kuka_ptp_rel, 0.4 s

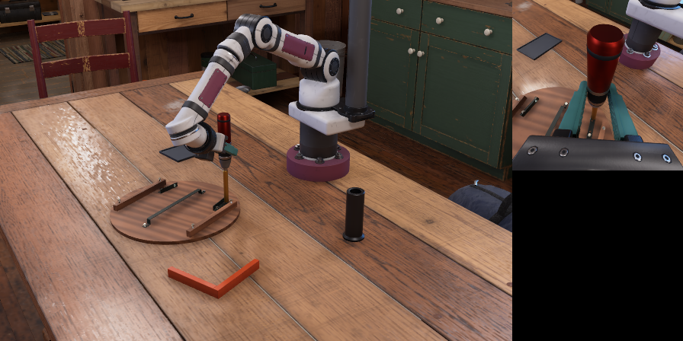R joints -22 58 72 -68 137 -65, 309 58 904, -66 -54 -52, -63 77 -1, 30. Camera 964 1347 1509, -45 -79 -41, -86 50 -2

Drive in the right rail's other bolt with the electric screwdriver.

GRIP(0.0)
